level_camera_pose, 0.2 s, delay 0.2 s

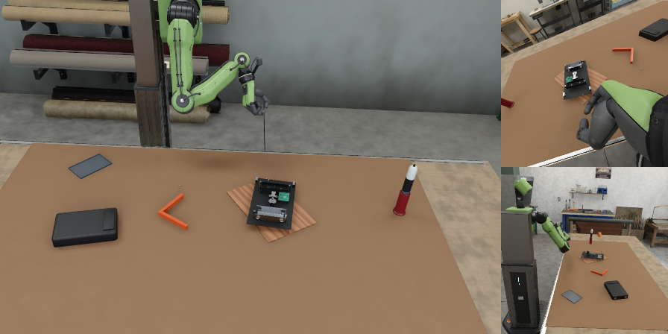R 107 953 1648, 73 68 -4, -41 39 -82, 3, tips 18 34 106, 18 60 108, 6 43 74, -10 40 66. Base. Camera 1953, 3 60 80, 100 -4 0
R527738662573568496459539418003t500500500i500500500m500500500r500500500 B500500500

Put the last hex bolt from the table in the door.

Ri501499500r500500499 B431500501
